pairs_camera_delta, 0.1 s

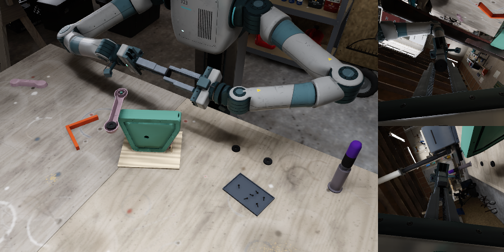R -84 -185 1186, 85 37 -37, 26 32 91, 8. L -63 -176 1177, -85 -37 37, -46 87 -17, 31. Base. Camera 976, 0 -72 -70

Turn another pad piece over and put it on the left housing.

R: position x=+0 y=+0 z=+0 grip=+34 | L: position x=+0 y=+0 z=+0 grip=-31
